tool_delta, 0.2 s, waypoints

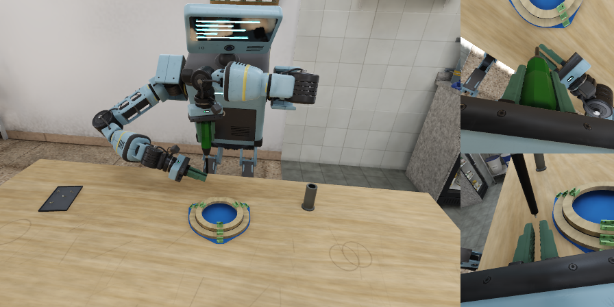R -89 582 892, 94 33 -11, -12 0 -99, 10. L -75 415 886, 1 100 0, -96 1 -29, 33. Base. Camera 656, 1 47 88, 100 -2 0

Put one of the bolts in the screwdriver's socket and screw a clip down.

R502504506500499500501 L528484495500500500467 B500500500
